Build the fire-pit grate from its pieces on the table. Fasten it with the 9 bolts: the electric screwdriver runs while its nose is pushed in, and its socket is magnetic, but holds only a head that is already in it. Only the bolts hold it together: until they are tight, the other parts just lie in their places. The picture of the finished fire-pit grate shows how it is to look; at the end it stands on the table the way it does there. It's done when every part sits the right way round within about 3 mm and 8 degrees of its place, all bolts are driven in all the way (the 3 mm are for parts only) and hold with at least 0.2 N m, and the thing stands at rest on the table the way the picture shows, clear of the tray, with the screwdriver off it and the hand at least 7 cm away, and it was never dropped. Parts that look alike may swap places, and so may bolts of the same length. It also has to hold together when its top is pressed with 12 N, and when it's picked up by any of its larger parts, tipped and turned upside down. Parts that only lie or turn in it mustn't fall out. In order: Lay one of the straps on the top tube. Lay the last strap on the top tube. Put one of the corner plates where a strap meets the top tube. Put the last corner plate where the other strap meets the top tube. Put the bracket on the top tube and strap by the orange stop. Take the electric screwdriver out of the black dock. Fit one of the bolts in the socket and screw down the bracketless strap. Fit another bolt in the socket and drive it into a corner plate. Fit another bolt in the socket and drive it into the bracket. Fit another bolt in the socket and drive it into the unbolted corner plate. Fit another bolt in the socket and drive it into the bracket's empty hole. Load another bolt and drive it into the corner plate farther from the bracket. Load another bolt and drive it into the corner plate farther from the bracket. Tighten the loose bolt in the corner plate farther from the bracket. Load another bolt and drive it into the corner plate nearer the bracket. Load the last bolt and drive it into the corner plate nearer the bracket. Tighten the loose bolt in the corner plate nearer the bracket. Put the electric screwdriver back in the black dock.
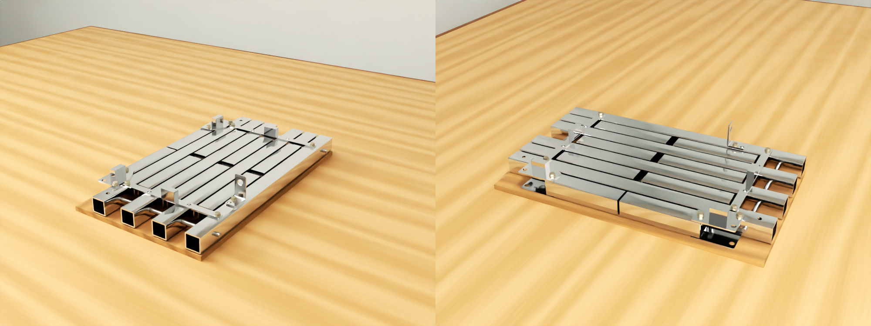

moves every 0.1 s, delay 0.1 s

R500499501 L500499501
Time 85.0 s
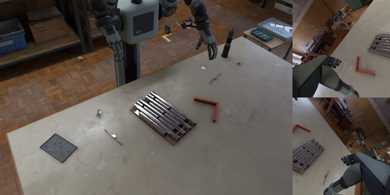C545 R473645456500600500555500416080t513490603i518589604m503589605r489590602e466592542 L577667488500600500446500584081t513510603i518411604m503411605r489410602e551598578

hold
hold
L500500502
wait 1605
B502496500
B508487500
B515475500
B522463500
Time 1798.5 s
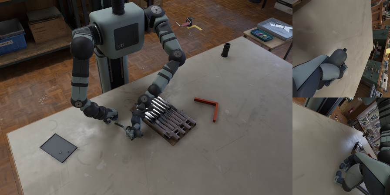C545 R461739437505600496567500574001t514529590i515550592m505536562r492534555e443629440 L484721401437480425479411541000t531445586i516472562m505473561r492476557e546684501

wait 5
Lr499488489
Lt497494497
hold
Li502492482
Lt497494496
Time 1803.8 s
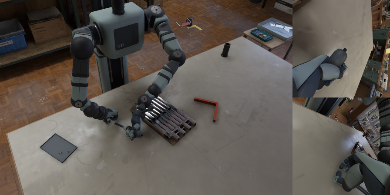C545 R461739437505600496567500574001t514529590i515550592m505536562r492534555e443629440 L484721401437480425479411541000t530445585i516472562m505473561r492476557e546684501

hold
hold
hold
Lr499488489
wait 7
Lm499490485
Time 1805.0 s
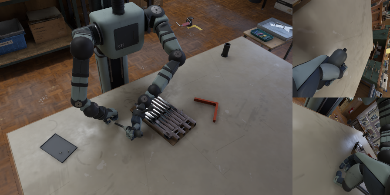C545 R461739437505600496567500574001t514529590i515550592m505536562r492534555e443629440 L484721401437480425479411541000t531445585i516472562m504473561r493476557e546684501

Lt498494497
hold
hold
hold
Li503492482m500490485
hold
Lm501490485
hold
hold
hold
Lt498494496r499488488
Li502491482
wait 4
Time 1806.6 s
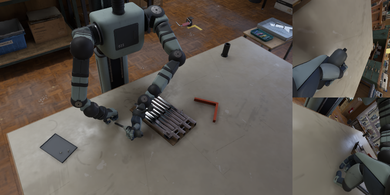C545 R461739437505600496567500574001t514529590i515550592m505536562r492534555e443629440 L484721401437480425479411541000t531445585i516472562m505473561r493476556e546684501

hold
Lr499488489
Li501491482
hold
hold
hold
Lt497494496
hold
hold
Lm500490486
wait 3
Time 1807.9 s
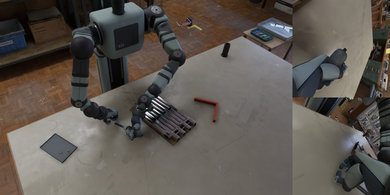C545 R461739437505600496567500574001t514529590i515550592m505536562r492534555e443629440 L484721401437480425479411541000t531445585i516472562m505473561r493476556e546684501

hold
Lt498494497
hold
Li502491482
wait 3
Lm499490485
hold
R498494499500499500500 L504493499
R495484497500497500500 L512483494499500499500
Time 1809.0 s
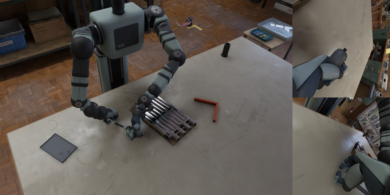C545 R461738437505600496567500574001t514529590i515550592m505536562r492534555e443628440 L484720400437480425479411541000t531445586i516472562m504473561r493476556e546683501

R486479489500494500500 L514473500494502495500m500490485
R475482479500489501500 L511468519488504490500
R465488469501484501500t500498500i499502500 L504469536483506486500
R460493465501480502500 L499471543479507484500
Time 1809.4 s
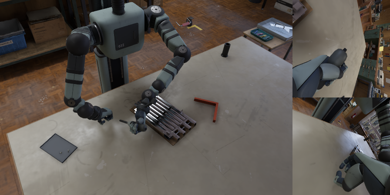C545 R452731428505600497555500584001t514529590i515550592m505536562r492534555e438627440 L488708407431477431471422555000t531445586i516472562m504473561r493476556e556677504

R458495464501477502500 L496474544477508482500m501490485
R458494464500475502500 L496475542476508482500
R459494465500474502500 L497476541476508482500
R461494465500474502500 L497477541476508482500
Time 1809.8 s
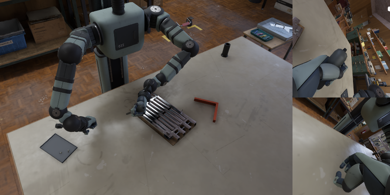C545 R434729413503600500522500597004t514527590i515552592m505536562r492534555e430636436 L486698424418477448462453580000t531445586i516472562m505473561r493476556e564673509

R462494466500476502500 L497476541476508482500
R463494468499478502500 L497476543476508482500r498488489e514496513
R465495472499481502500 L497477542479507484500
R469497475499485501500 L497481540482506487500
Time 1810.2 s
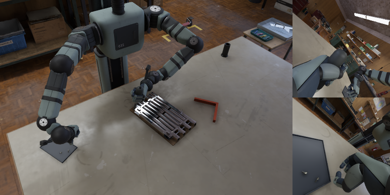C545 R418727399501600500490500600004t514527590i515552592m505536562r492534555e420648433 L485689441408485463464491593000t531445586i516472562m505473561r492476556e571670514

R474500479500489501500 L497489533487505491500
R478503482500492501500 L497501525491504494500
R485506487499495501500 L498510516495502496500r499488489
R493509495 L500514508i503491483
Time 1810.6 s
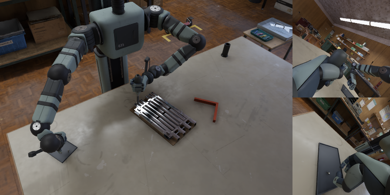C545 R409729391500600501478499598004t514527590i515552592m505536562r492534555e416660433 L484689452405490469468508595000t531445586i516472562m505473561r492476556e573671518

R499508500 L500511503
R501504502 L500505502499501500500
Lm500490485
R500499502 Lt497494496
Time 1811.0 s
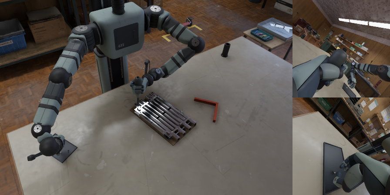C545 R408731390500600500478500597004t514527590i515552592m505536562r492534555e416662433 L484692452405489470469509595000t531445586i517472562m505473561r493476556e572674518

R500499502500499500500
Li502491483
hold
L500499501500500499500
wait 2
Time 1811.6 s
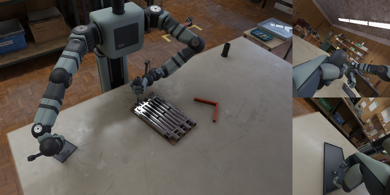C545 R408732390500600500477500597004t514527590i515552592m505536562r492534555e416662433 L484692452405490470469509595000t531445585i516472562m504473561r493476556e572674518

hold
hold
Lm499490486
hold
Lr499488489
hold
Li501491483
Lm500490486
hold
hold
Lm501490486
hold
hold
hold
Li502492483
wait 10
Lt498495497
Lm500490485
Li503492483
hold
hold
hold
hold
hold
Li502491483
hold
hold
hold
hold
hold
hold
hold
Lm499490486
Li501491482r499488490
hold
hold
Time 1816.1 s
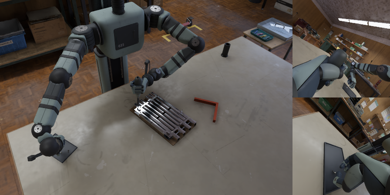C545 R408732390500600500477500597004t514527590i515552592m505536562r492534555e416662433 L484692452405490470469509595000t531445585i516472562m504473561r493476557e572674518

Lt498494497
Lm500490485r499488489
hold
hold
Lm501490485
hold
Li502491483
hold
hold
hold
hold
hold
Lt498494496
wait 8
Li503492482
Lt497494496
hold
Lr499488488
Lm500490485
hold
Li502491482
hold
hold
Lt498494497
hold
hold
Lm499490486r498488489
hold
hold
hold
Lm500490486r499488489
hold
hold
hold
Li501491482
Lm501490486
hold
hold
Lt497494496
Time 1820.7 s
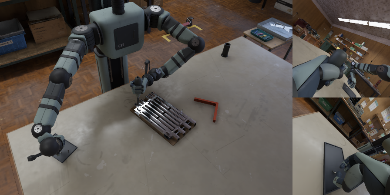C545 R408732390500600500477500597004t514527590i515552592m505536562r492534555e416662433 L484692452405490470469509595000t531445585i517472562m505473561r493476557e572674518

hold
hold
hold
hold
Li502491483
hold
hold
Lr499488489
hold
Lm500490486
hold
hold
hold
hold
Li503492482
hold
hold
Lt498494496
hold
hold
Lt498495497
hold
Li502491482
hold
hold
Lr499488490
hold
hold
hold
hold
Li501491482r499488489
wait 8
Lt497495498
hold
hold
Lm499490485
Li502492482
hold
Lt498494496
Lm500490485
hold
hold
Lm501490485
hold
hold
hold
hold
Li503492483
hold
hold
Lr499488488
hold
hold
Li502491483
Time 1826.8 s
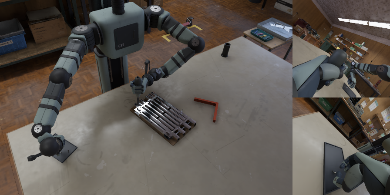C545 R408732390500600500477500597004t514527590i515552592m505536562r492534555e416662433 L484692452405490470469509595000t530445586i516472562m504473561r492476556e572674518

hold
hold
hold
Lm500490485
Lr498488489
hold
Lt498494496
hold
Li501491482
Lr499488489
hold
hold
hold
Lt497494497
Lm499490486
hold
hold
hold
Lm500490486
Li502491483
Lm501490486
hold
hold
hold
Lt498494496
hold
Li503492482
hold
hold
Lr499488489
hold
hold
hold
hold
Li502491483
hold
hold
hold
hold
hold
hold
hold
hold
Li501491482
hold
hold
Lm500490486
hold
hold
hold
hold
Lr499488490
hold
hold
Li502492482
Lr499488489
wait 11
Lm500490485
hold
hold
hold
hold
hold
hold
hold
hold
Li503492483
hold
hold
Lr499488488
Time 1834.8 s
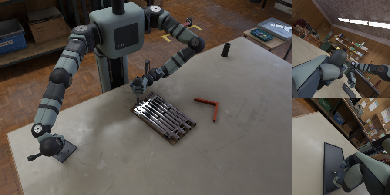C545 R408732390500600500477500597004t514527590i515552592m505536562r492534555e416662433 L484692452405490470469509595000t531445586i517472562m505473561r493476557e572674518

L500500502
hold
L501501502i502491483
L501502502
hold
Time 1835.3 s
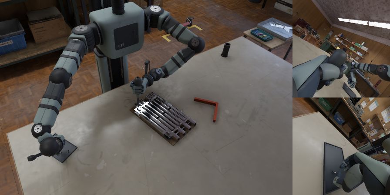C545 R408732390500600500477500597004t514527590i515552592m505536562r492534555e416662433 L484693452405490470469509595000t531445585i517472562m505473561r493476556e572674518

L500501502
hold
L500502501
L500502501r498488489
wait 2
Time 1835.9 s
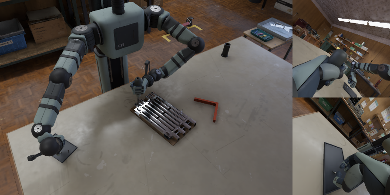C545 R408732390500600500477500597004t514527590i515552592m505536562r492534555e416662433 L484694453405490470469509595000t531445585i517472562m505473561r492476556e572674518

Li501491482
Lr499488489
hold
hold
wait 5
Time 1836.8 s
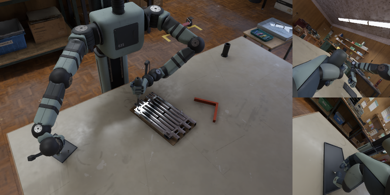C545 R408732390500600500477500597004t514527590i515552592m505536562r492534555e416663433 L484694453405490470469509595000t531445586i516472562m505473561r493476556e572674518

hold
hold
L500500501
L501500501
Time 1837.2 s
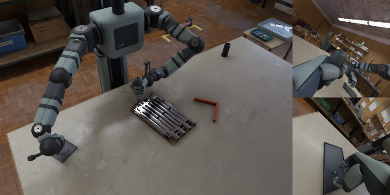C545 R408732390500600500477500597004t514527590i515552592m505536562r492534555e416662433 L484693452405490470469509595000t531445586i516472562m505473561r493476556e572674518

L501501502i502492482
L501501503
hold
L500501503
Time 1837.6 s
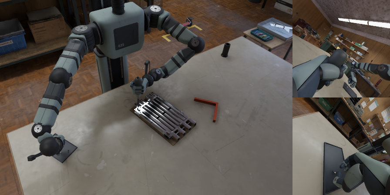C545 R408732390500600500477500597004t514527590i515552592m505536562r492534555e416662433 L484693453405490470469509595000t531445586i516472562m505473561r493476556e572674518

L499501503
L498501502
L498500501
hold
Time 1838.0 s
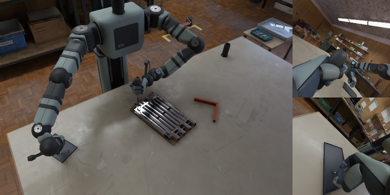C545 R408732390500600500477500597004t514527590i515552592m505536562r492534555e416662433 L483693453405491470469509595000t531445586i516472562m505473561r493476556e572674517

L500500500
L501500500
L502500500
hold
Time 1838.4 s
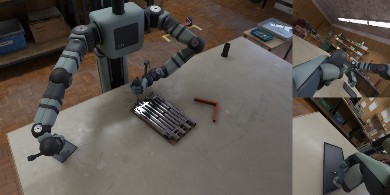C545 R408732390500600500477500597004t514527590i515552592m505536562r492534555e416662433 L483693452405490470469509595000t531445586i516472562m505473561r493476556e572674517

L502500501
L502500503
hold
hold
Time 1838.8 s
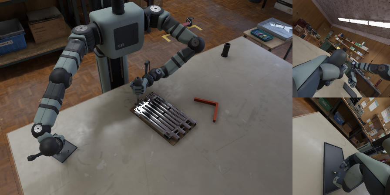C545 R408732390500600500477500597004t514527590i515552592m505536562r492534555e416662433 L484693453405490470469509595000t531445586i516472562m505473561r493476556e572674518

L499501501
hold
hold
hold
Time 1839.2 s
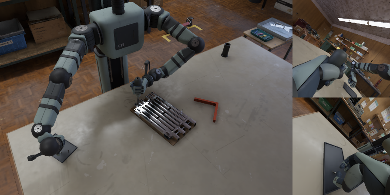C545 R408732390500600500477500597004t514527590i515552592m505536562r492534555e416662433 L484693453405491470469509595000t531445586i516472562m505473561r493476556e572674518

hold
hold
hold
hold
Li502491483
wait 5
L500496502
L500493502r499488490
L501490502
R500498503 L501491502
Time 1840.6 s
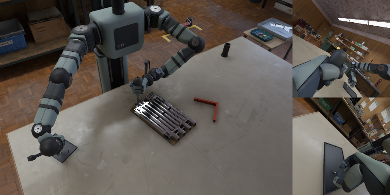C545 R408732390500600500477500597004t514527590i515552592m505536562r492534555e416662433 L484692453405490470469509595000t531445586i516472562m505473561r493476557e573673518

L500494502
hold
hold
hold
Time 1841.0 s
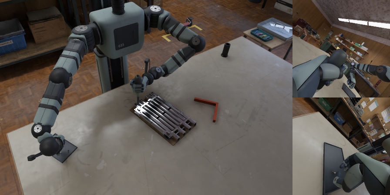C545 R408732390500600500477500597004t514527590i515552592m505536562r492534555e416662433 L484690453405490470469509595000t531445586i516472562m505473561r493476557e573672518

Lr499488489
hold
Lm500490486
hold
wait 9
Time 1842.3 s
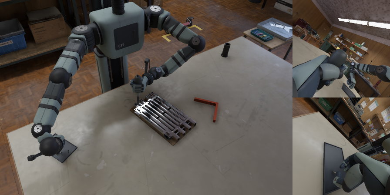C545 R408732390500600500477500597004t514527590i515552592m505536562r492534555e416662433 L484691453405490470469509595000t531445586i516472562m505473561r493476557e573672518

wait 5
Lt498495497
hold
hold
hold
Li502492482
hold
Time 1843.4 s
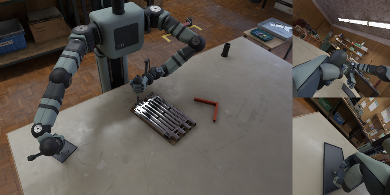C545 R408732390500600500477500597004t514527590i515552592m505536562r492534555e416662433 L484691453405490470469509595000t531445586i516472562m505473561r493476556e573672518

Lr499488488
hold
hold
hold
Lr499488489
hold
hold
hold
hold
Lm501490485
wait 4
Lm500490485
Lt497494497
hold
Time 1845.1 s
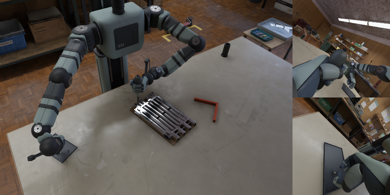C545 R408732390500600500477500597004t514527590i515552592m505536562r492534555e416662433 L484691453405490470469509595000t531445586i516472562m505473561r493476556e573672518

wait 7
Lt498494496m500490486
hold
Lr498488489
hold
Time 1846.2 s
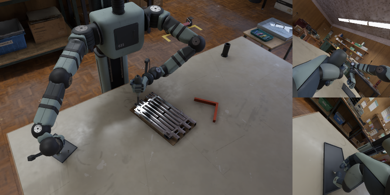C545 R408732390500600500477500597004t514527590i515552592m505536562r492534555e416662433 L484691453405490470469509595000t531445586i516472562m505473561r493476556e573672518

hold
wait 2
Lt497494496m499490486
Lr499488489
hold
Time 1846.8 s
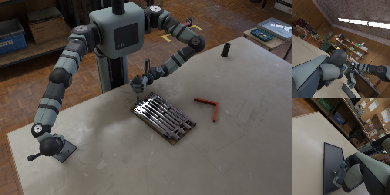C545 R408732390500600500477500597004t514527590i515552592m505536562r492534555e416662433 L484691453405490470469509595000t531445585i516472562m504473561r492476556e573672518

hold
hold
Lm500490486
hold
Lm501490486
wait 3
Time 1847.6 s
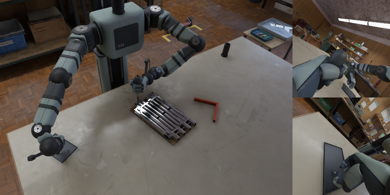C545 R408732390500600500477500597004t514527590i515552592m505536562r492534555e416662433 L484691453405490470469509595000t531445585i516472562m505473561r492476556e573672518

hold
hold
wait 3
Lt498495497r499488490
hold
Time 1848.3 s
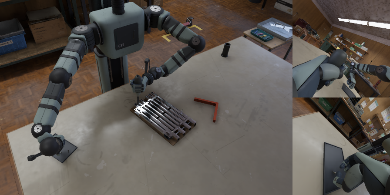C545 R408732390500600500477500597004t514527590i515552592m505536562r492534555e416662433 L484691453405490470469509595000t531445585i516472562m505473561r493476557e573672518

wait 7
Lr500488489
Li501491483
hold
Lr499488489
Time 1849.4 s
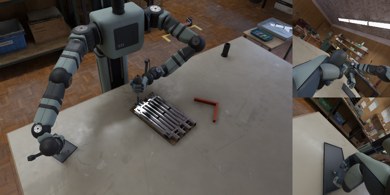C545 R408732390500600500477500597004t514527590i515552592m505536562r492534555e416662433 L484691453405490470469509595000t531445585i516472562m505473561r493476557e573672518

hold
hold
hold
Lm500490485
Lr498488489
Li502491483
Lt498494497
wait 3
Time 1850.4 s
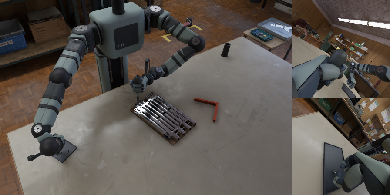C545 R408732390500600500477500597004t514527590i515552592m505536562r492534555e416662433 L484691453405490470469509595000t531445586i516472562m505473561r493476557e573672518

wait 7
Lt497494496
hold
hold
L500502501
L499505500
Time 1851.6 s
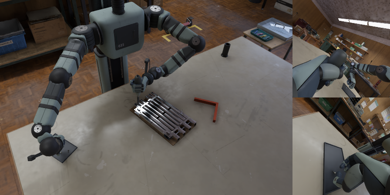C545 R408732390500600500477500597004t514527590i515552592m505536562r492534555e416662433 L484691453405490470469509595000t530445585i516472562m505473561r493476557e573673518

L499506500r499488488
L499503501
L500502501
hold
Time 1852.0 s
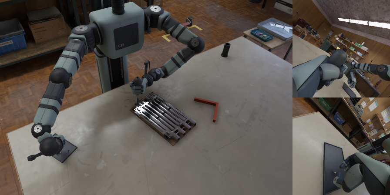C545 R408732390500600500477500597004t514527590i515552592m505536562r492534555e416662433 L483693452405490470469509595000t530445585i516472562m505473561r493476556e572674517

L501500501i503492482
L501500501r499488489
hold
L500500502t498494497
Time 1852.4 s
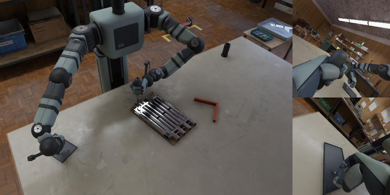C545 R408732390500600500477500597004t514527590i515552592m505536562r492534555e416662433 L483694452405490470469509595000t531445585i517472562m505473561r493476556e572674517

hold
L500500502
hold
hold
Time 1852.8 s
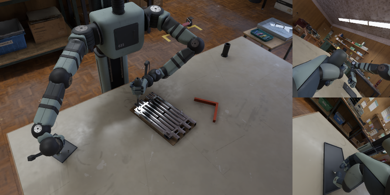C545 R408732390500600500477500597004t514527590i515552592m505536562r492534555e416662433 L483694452405490470469509595000t531445586i517472562m505473561r493476556e572675517

Li502491482
hold
hold
Lt498494496
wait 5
Li501491483
Lt497494496
hold
Lm499490486
hold
hold
hold
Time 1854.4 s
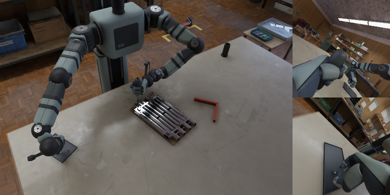C545 R408732390500600500477500597004t514527590i515552592m505536562r492534555e416662433 L483694452405490470469509595000t531445585i516472562m504473561r493476556e572675517

hold
Lm500490486
Li502492482
Lm501490486
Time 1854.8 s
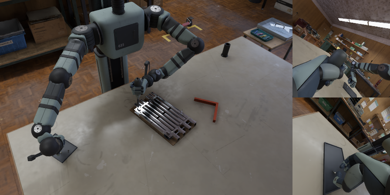C545 R408732390500600500477500597004t514527590i515552592m505536562r492534555e416662433 L483694452405490470469509595000t531445585i516472562m504473561r493476556e572675517

hold
hold
hold
Lt497494497
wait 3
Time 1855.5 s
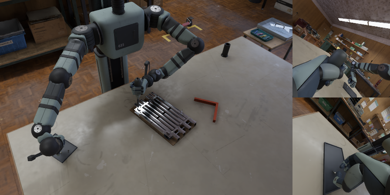C545 R408732390500600500477500597004t514527590i515552592m505536562r492534555e416662433 L483694452405490470469509595000t530445586i516472562m505473561r493476556e572675517

hold
hold
hold
Lt498494496
hold
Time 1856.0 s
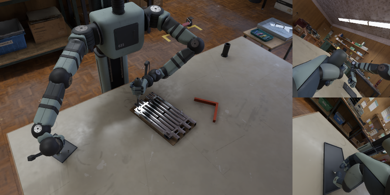C545 R408732390500600500477500597004t514527590i515552592m505536562r492534555e416662433 L483694452405490470469509595000t530445586i516472562m505473561r493476556e572675517

hold
Li503492483r499488490
hold
hold
